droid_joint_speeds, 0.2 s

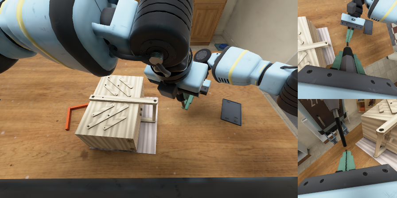R joints 107 27 -103 61 146 -104 70, 463 -147 165, -77 41 -48, 53 84 -14, 2. L joints 127 11 -83 113 -97 79 74, 403 -85 316, 30 -33 -90, -52 -84 13, 29. Torso joints 426. Base. Camera 179 0 568, 62 0 -78, -1 -100 0

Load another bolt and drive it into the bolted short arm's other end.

[0.00, 0.00, 0.00, 0.00, 0.00, 0.00, 0.00, 1.00, -0.04, -0.02, -0.04, -0.02, -0.06, -0.03, 0.00, 1.00, 0.000, 0.000, 0.000, 0.00]
